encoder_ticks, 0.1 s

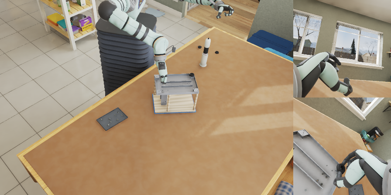R joints 35 114 -58 112 86 -66 120, 360 -570 970, 1 14 -99, 33 -94 -13, 13, tips 13 20 90, 15 55 91, 5 36 58. L joints 60 22 -34 72 104 -27 14, 620 -72 1110, 0 -94 -35, -86 17 -47, 28, tips 13 -11 91, 13 -67 91, 5 -37 62. Torso joints 279. Base. Camera 521 -1576 1892, -17 67 -72, 97 25 1
2446,3343,1393,3320,3031,1300,3411,13,13,20,90,15,55,91,5,36,58,2730,2297,1658,2871,3236,1746,2206,28,13,-11,91,13,-67,91,5,-37,62,279,0,0,2048

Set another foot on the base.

2421,3340,1378,3311,2944,1297,3452,11,13,21,90,15,53,90,5,36,57,2730,2297,1659,2870,3237,1745,2205,28,13,-11,91,13,-67,91,5,-37,62,279,0,0,2048
